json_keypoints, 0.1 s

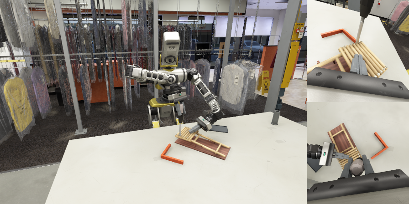R 567 -91 224, 36 17 -92, 42 -91 -1, 27. L 550 -14 76, 1 -89 -46, -100 -1 -1, 0. Base. Camera 1436 -471 630, -92 22 -34, 24 97 -2
{"right": {"points": [524.6, -111.9, 334.6, 557.3, -69.6, 224.5, 577.4, -112.6, 224.2]}, "left": {"points": [549.2, 92.6, 131.6, 540.3, -13.9, 76.0, 560.3, -13.8, 76.2]}, "base": [0.0, 0.0, 0.000]}

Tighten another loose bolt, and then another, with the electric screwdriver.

{"right": {"points": [524.9, -112.5, 329.8, 562.8, -82.8, 219.4, 571.4, -101.2, 219.3]}, "left": {"points": [548.9, 92.4, 126.9, 536.9, -13.4, 70.2, 561.9, -13.3, 70.3]}}
